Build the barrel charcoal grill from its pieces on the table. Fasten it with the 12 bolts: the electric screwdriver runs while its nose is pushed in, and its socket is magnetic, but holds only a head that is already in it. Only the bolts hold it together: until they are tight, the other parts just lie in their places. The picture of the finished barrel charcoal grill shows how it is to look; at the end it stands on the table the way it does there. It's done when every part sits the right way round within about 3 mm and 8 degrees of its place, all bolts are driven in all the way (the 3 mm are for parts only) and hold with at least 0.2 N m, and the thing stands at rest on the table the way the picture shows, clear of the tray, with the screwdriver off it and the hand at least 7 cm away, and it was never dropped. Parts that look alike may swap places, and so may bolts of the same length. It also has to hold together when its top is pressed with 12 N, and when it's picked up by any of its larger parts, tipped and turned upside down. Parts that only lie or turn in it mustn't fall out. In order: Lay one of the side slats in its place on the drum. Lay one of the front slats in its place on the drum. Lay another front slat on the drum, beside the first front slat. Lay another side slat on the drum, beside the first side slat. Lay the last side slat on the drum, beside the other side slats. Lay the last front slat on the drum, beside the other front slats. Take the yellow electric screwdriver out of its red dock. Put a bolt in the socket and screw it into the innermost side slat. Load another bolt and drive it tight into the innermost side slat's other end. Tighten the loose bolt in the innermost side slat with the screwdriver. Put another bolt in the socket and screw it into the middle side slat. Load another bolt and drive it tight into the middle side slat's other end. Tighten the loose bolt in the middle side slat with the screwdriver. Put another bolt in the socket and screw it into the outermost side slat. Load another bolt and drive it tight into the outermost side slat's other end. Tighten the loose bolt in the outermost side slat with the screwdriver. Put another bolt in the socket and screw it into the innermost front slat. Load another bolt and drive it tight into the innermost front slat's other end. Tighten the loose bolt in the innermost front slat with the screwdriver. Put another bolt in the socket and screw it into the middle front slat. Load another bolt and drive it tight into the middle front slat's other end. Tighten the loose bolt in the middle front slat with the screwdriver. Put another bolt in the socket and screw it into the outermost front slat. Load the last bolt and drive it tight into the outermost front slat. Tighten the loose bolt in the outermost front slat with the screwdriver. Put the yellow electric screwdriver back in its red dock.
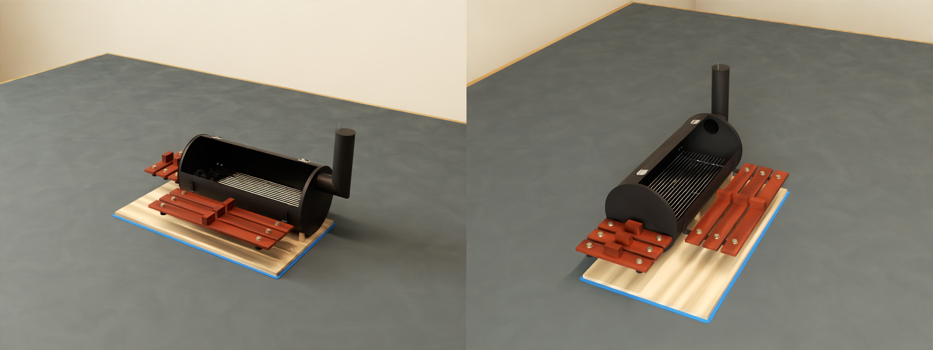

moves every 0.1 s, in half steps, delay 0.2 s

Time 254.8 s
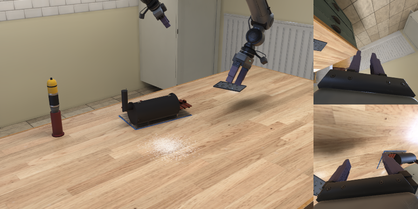C523 R585634627459590487442463427094e582522594 L525594767554576536490464593030e433496784

B517512445
B513510456
B508507471
B504503487
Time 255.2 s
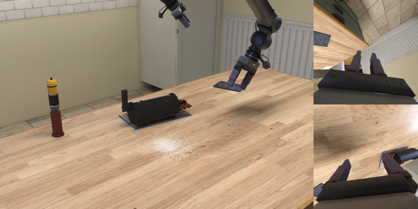C523 R585634616457590494431463438094e576522585 L550594765559576526506464593030e462496797

B502502490
B503506479
B507512463
B510517449
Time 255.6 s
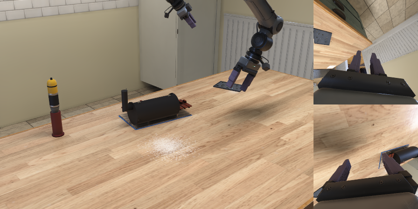C523 R584634612457590496428463442094e573522582 L556594763560576523511464593030e470496800

B512520439
B514521434
B514521433
B512520437
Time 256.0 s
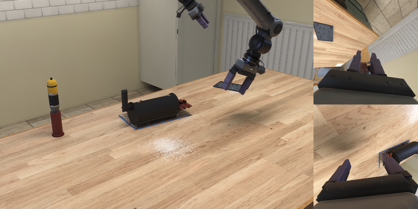C523 R577634603457590504418463456094e562522575 L577594757563576512527464589030e499496808

B510517446
B508513458
B505509473
B502504488
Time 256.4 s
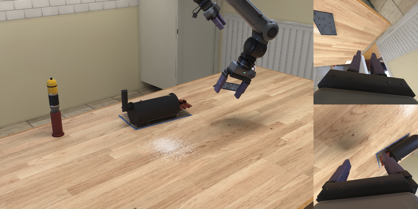C523 R570634595458590512412463471094e550522570 L597594746565576500543464583030e527496811

B501504490
B501508478
B502514461
R500500500 B503520447
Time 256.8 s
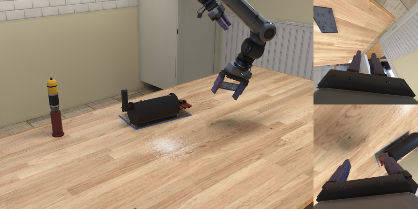C523 R567634594459590513411463475094e545522570 L600594744564576498546464581030e535496811

B504524438
B504525433
B504525433
B503523439
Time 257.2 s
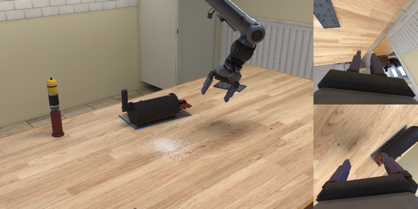C523 R552634589463590522407463494094e528522570 L615594729563576484562464570030e562496809

B503520448
B502515460
B501508476
B500503490
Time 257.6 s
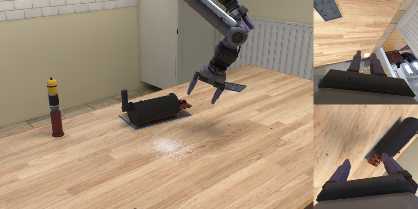C523 R542634588466590527407463506094e513522573 L624594718560576476571464561030e586496803

B499504489
B498509475
B496515458
B495521445
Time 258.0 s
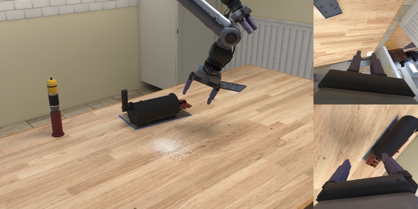C523 R536634588468590529408463513094e508522574 L626594712558576472575464556030e592496800

B494524437
B494525433
B494524434
B495522440
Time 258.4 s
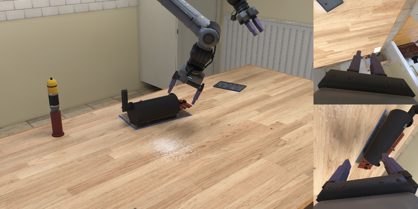C523 R520634592473590534411463528094e489522583 L630594698553576463583464542030e613496790

B496519450
B497514462
B498508478
hold
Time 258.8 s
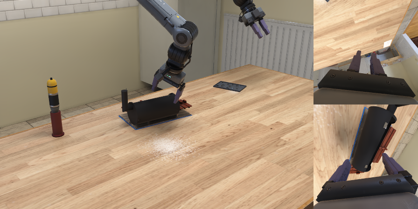C523 R506634597479590538417463542094e474522594 L632594685546576455589464529030e629496778

hold
hold
hold
hold
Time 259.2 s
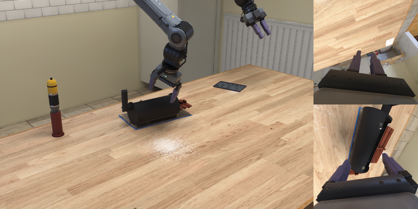C523 R505634597479590538417463543094e473522594 L632594684545576454589464528030e631496777

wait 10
R498498499
R484486496498500499500
R465472491496500499500
R443460482491502494500
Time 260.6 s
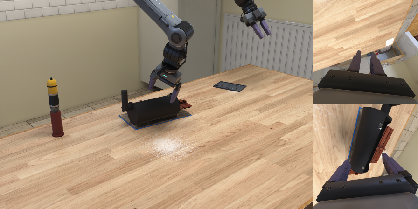C523 R504633597479590538417463543094e470522593 L632594684545576454589464528030e631496777

R427452478486504492493
R417448476480506490500
R418450474477508487485
R414456473479510488500
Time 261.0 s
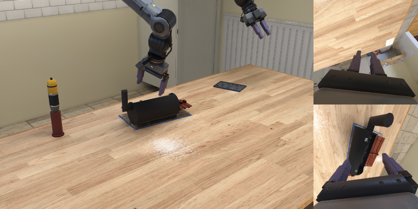C523 R487621591487596526417475550094e446512589 L632594684545576454589464528030e631496777

R412458472480510490480
R410460471484510492500
R410462473488512493495
R409464475490512494500
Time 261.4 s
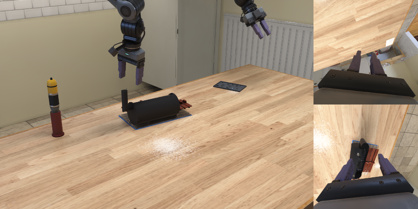C523 R470613586495599514419488558072e419499594 L632594684545576454589464528030e631496777

R409464475493510495500
R407464474497510497500
R407466474499512497500
R409468475499512497500
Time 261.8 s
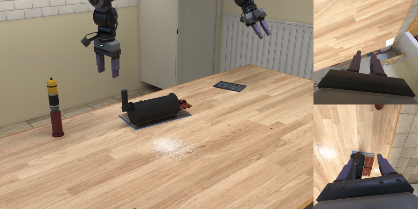C523 R449605580500600508424494565067e403487603 L632594684545576454589464528030e631496777

R406468476499510497500
R404470475501510496500
R404474475502512494500
R405480474500512494500
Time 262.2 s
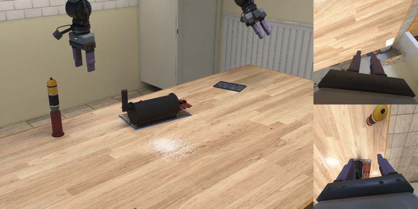C523 R426597574503600508431496572067e394478611 L632594684545576454589464528030e631496777

R405488474498510493500e482486523
R420512479498506493500
R441536486500504494500
R466544493501502496500
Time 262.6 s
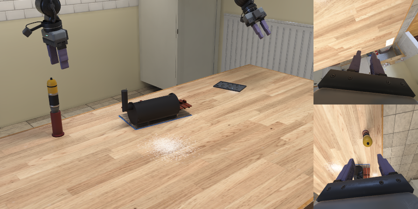C523 R407597569509599508435500576067e391474615 L631594684545576454589464528030e631496777

R488536497
R498524499
R500514500
hold
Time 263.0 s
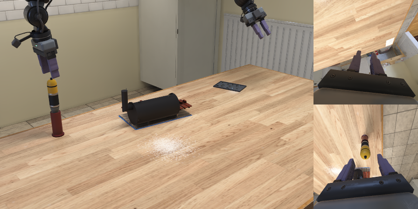C523 R404604568511599508436500577067e394478612 L632594684545576454589464528030e631496777

hold
R500500500500502500500
hold
hold
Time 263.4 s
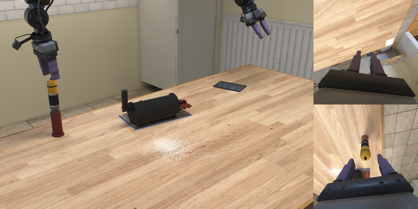C523 R404605568511599508436501577067e394479612 L632594684545576454589464528030e631496777

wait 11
R500510500
R502524501
R502532501
R502532501
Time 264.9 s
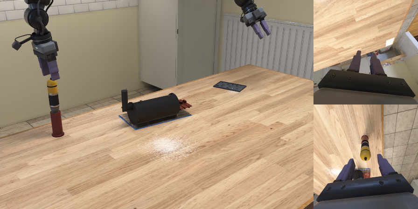C523 R404607568511599508436501577067e395480611 L632594684545576454589464528030e631496777

R502530501
R501530503
R499528502
R500526500
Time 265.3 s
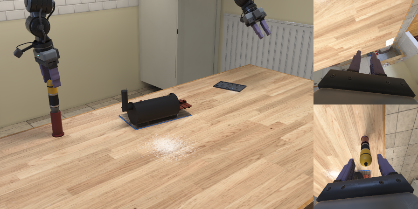C523 R404614568511599508436501577067e398484608 L632594684545576454589464528030e631496777

R500522500
R502520501
R500516500
R500514500
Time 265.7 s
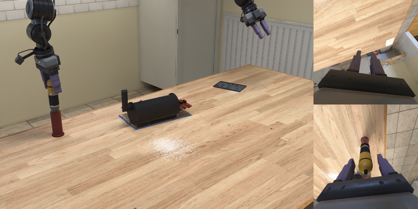C523 R404619568511599508436501577067e400488606 L632594684545576454589464528030e631496777

R500510500
R500506500
R500504500
R500502500
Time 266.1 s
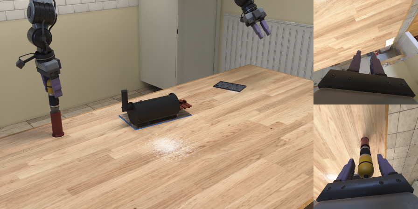C523 R405622568511599508436501577067e401489605 L632594684545576454589464528030e631496777

hold
R500500500500500500460
R500500500500500500460
R500500500500500500460
hold
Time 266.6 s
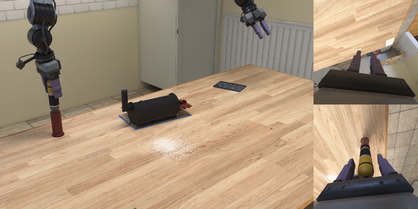C523 R404622568511599508436501577060e401490605 L632594684545576454589464528030e631496777

R500500500500500500460
R500500500500500500461
hold
hold
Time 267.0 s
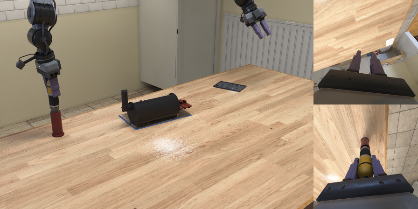C523 R404622568511599508436501577036e401490605 L632594684545576454589464528030e631496777

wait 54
R500492500 L494508504502502501500
R500472500 L477526510506504502500
R498450499 L459546518515508506488
R494438498 L444562523528518511500
R499438497 L440570528537526515479
R501440498 L442568529542530519500
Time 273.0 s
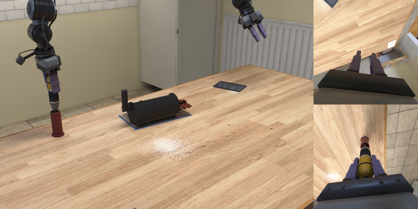C523 R404613568510599508437501577036e397483608 L623603687538583460592465516025e631500773

R501440498 L442564529541532521500
R499436497 L443562531541532522500e507526432
R506432502e478472530 L440564532538532524500
R524422505501500496500 L438564532534532524500
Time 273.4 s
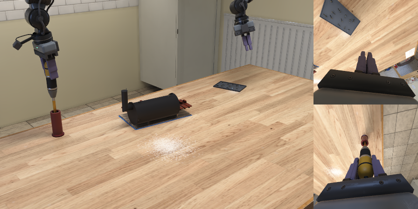C523 R404602568510599508436501577036e392476614 L612616693520595478597477488008e633506761

R546422514504500495500 L441562530528526522500
R570436525507500494500 L454548523516516513500
R592454529508500490500 L471530512506508507500
R601470533509500488500 L489514506
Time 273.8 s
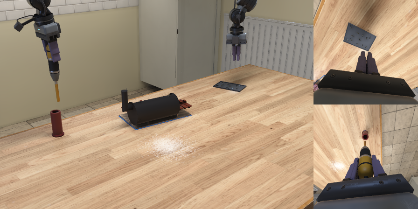C523 R411586571512599510437500577036e388470620 L598630699502600498594498465008e631513750

R603480534508500490500
R605486535507500492500
R604490536506500491500
R604492536506500491500
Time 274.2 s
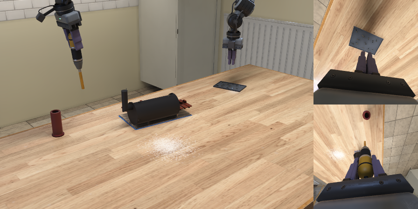C523 R433580578519597515437500577036e389471619 L596633701500600499593500463008e630514749

R604494536505500493500
R605496535504500495500
R605498535
R601500533
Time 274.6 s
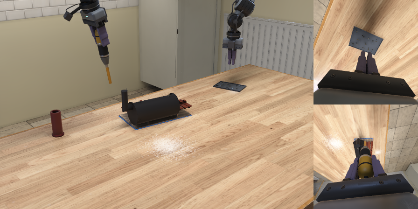C523 R456579587524595519437501577036e393475613 L596633701500600499593500463008e630514749

R599502532501498498500
R601504533
R603506534500500500500
R601508533497500503500
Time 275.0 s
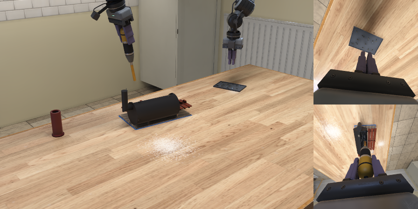C523 R479579594525595520436501577036e403483603 L596633701500600499593500463008e630514749

R600508531496500505500
R600510531496500505500e593544449
R600512531496500505500 Le504500495
R597514532493500506500
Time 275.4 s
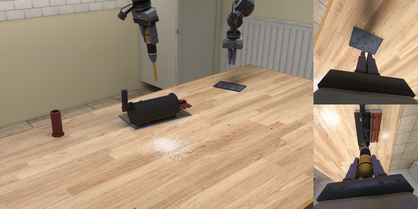C523 R504582603521596517436501577036e421493591 L596633701500600499593500463008e631515749

R597518532493500508500
R595526531494500510500
R595526531493500508500
R591528531493500506500e626516498
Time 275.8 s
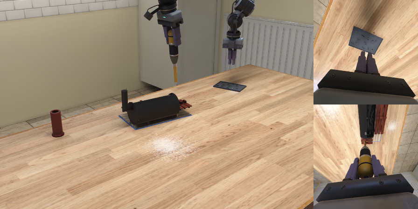C523 R526587610515598512436500577036e448502585 L596633701500600499593500463008e631514749

R580530527496500505500e613504503
R562524518497500503500
R537516510
R515506506 L498500499
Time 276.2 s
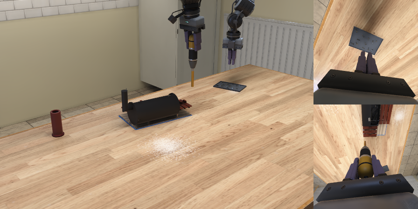C523 R542593615511599509436500577036e471505586 L596633701500600499593500463008e631514749

hold
hold
hold
hold
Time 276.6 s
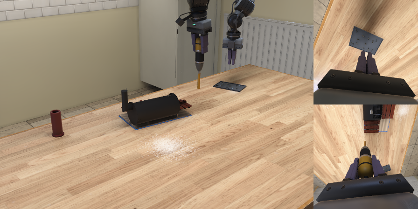C523 R545595617511599508436501577036e473506586 L596633701500600499593500463008e631514749

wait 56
L499504502502504501500
L498516506504514501500
L498524510503528503500
L497524512505542504500
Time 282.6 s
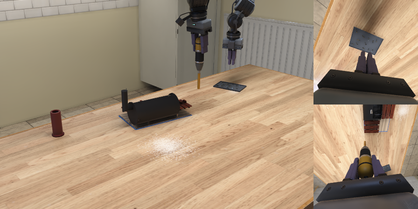C523 R545595617511599508436501577036e473506586 L596635701499600501591501458008e631515748

L497518512506550507500
L497516507505552509500
L499516508505552509500
L496514509505552509500e500498472
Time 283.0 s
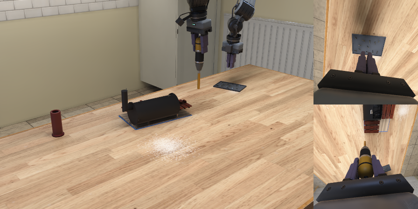C523 R545595617511599508436501577036e473506586 L595640704495600506567508426008e630516744

L496512509503554510500
L499512508503554510500
L498512510504552512500
L497512507504552512500
